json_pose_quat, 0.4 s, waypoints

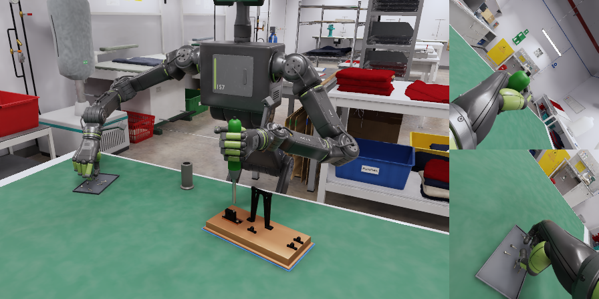R 491 -332 25, 1 0 -100, 91 42 1, 4, tips 17 34 106, 18 60 108, 7 44 74, -10 40 66, -21 39 59. L 544 156 275, 60 -80 7, -79 -60 -13, 0, tips 35 -63 103, 20 -36 71, 5 -35 70, -9 -30 66, -21 -29 64. Base. Camera 1270 567 562, -83 -42 -36, -46 89 1
{"right": {"position": [0.491, -0.332, 0.025], "rotation": [0.002, 0.539, 0.842, 0.003], "gripper": 0.004, "thumb": [0.017, 0.034, 0.106], "index": [0.018, 0.060, 0.108], "middle": [0.007, 0.044, 0.074], "ring": [-0.010, 0.040, 0.066], "little": [-0.021, 0.039, 0.059]}, "left": {"position": [0.544, 0.156, 0.275], "rotation": [0.284, 0.590, -0.346, 0.672], "gripper": 0.000, "thumb": [0.035, -0.063, 0.103], "index": [0.020, -0.036, 0.071], "middle": [0.005, -0.035, 0.070], "ring": [-0.009, -0.030, 0.066], "little": [-0.021, -0.029, 0.064]}, "base": [0.000, 0.000, 0.000]}

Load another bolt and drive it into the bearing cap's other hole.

{"right": {"position": [0.484, -0.322, 0.012], "rotation": [0.000, 0.502, 0.865, -0.001], "gripper": 0.003, "thumb": [0.017, 0.033, 0.107]}, "left": {"position": [0.544, 0.156, 0.276], "rotation": [0.284, 0.592, -0.346, 0.670], "thumb": [0.034, -0.066, 0.101], "index": [0.022, -0.043, 0.055], "middle": [0.005, -0.045, 0.055], "ring": [-0.010, -0.044, 0.054], "little": [-0.022, -0.039, 0.047]}}
